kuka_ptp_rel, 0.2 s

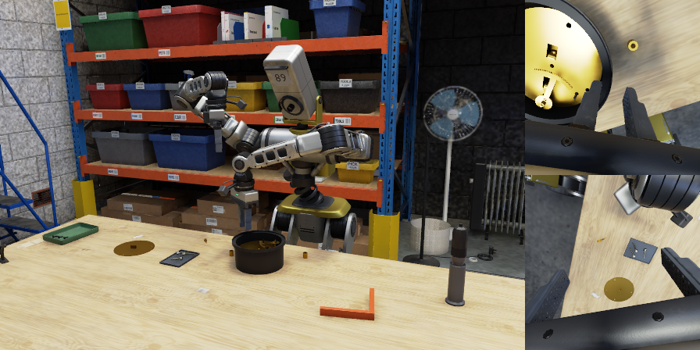R joints 146 40 -112 101 -47 99 -65, 362 -174 362, -1 0 -100, 86 51 0, 110. L joints 105 0 -108 88 -73 73 47, 391 -70 107, 0 0 -100, -59 -81 0, 27. Torso joints 326. Base. Camera 1634 596 602, -88 -42 -23, -43 90 -3

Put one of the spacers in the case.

R: PTP_REL {A1 3.19, A2 3.58, A3 -5.17, A4 4.58, A5 -0.43, A6 -2.53, A7 13.41}
L: PTP_REL {A1 -0.43, A2 -4.18, A3 -0.23, A4 -6.87, A5 1.59, A6 0.60, A7 8.09}
L: GRIP(37.0)
